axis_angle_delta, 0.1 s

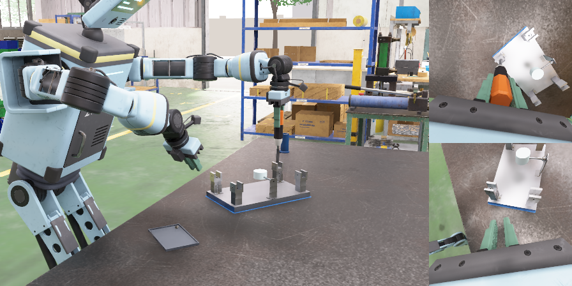R 461 -56 146, 21 58 -78, 94 -34 0, 15. L 675 262 238, 0 0 -100, -15 -99 0, 30. Base. Camera 919 -1448 558, -27 94 -22, 96 27 0

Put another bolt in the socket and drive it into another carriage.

right position: 0.0 0.0 0.0
left position: 0.2 0.0 -0.1; rotation: -0.41 -0.90 0.12 0.3; gripper: 0.0
base: 0.0 0.0 0.0
